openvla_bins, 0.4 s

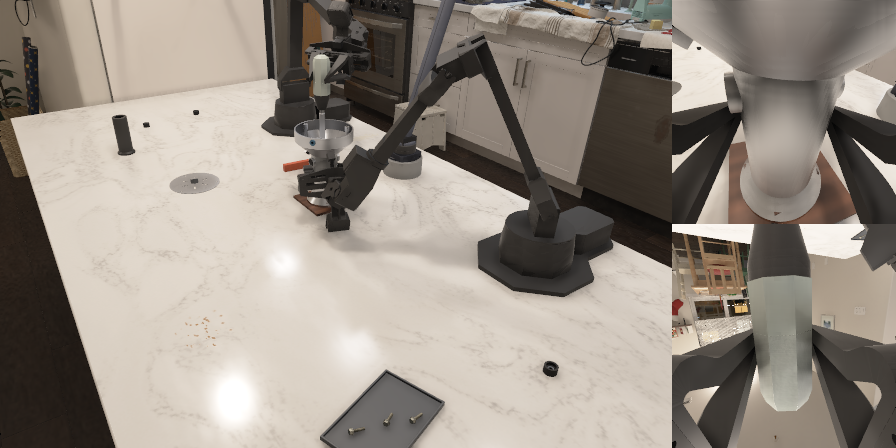R -35 -311 1106, -44 62 -65, 89 22 -39, 34. L -27 -125 1191, -24 -36 90, 97 -11 21, 61. Camera 565, 0 -87 -49

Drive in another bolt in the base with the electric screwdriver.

127 125 127 127 129 127 115 128 128 128 128 128 128 221
